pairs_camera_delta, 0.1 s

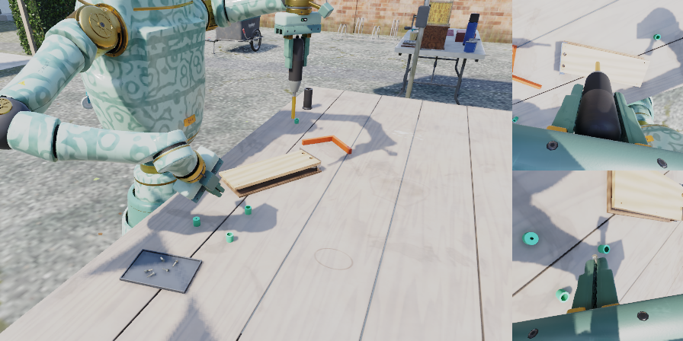R -92 48 891, 35 41 84, 52 -83 19, 2. L 104 -283 968, 0 88 48, -87 23 -43, 36. Base. Camera 577, 0 -88 -48

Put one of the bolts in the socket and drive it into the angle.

R: position x=+37 y=-26 z=+24 rotation rx=+16.0 ry=+9.7 rz=+12.5 grip=+2 | L: position x=-3 y=+2 z=-4 rotation rx=-0.2 ry=+0.0 rz=+0.0 grip=-10 | base forward=+0 left=+0 turn_left=+0.0
